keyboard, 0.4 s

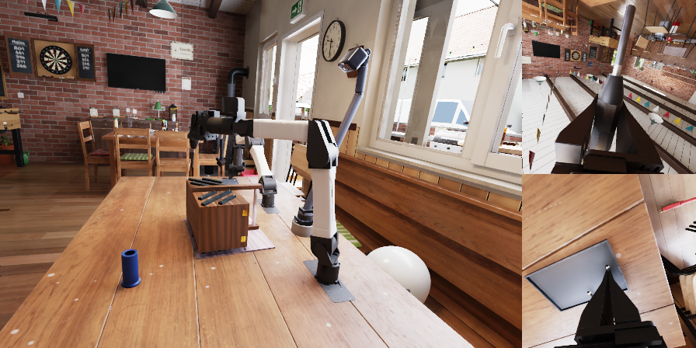R -169 468 1718, -1 100 0, 0 0 100, 1. L -237 127 999, -85 5 53, -53 1 -85, 34. Camera 483, 2 24 97, 100 -7 0

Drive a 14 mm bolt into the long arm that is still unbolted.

R> r4 s1 x1 L> d1 f4 k1 l1 x11
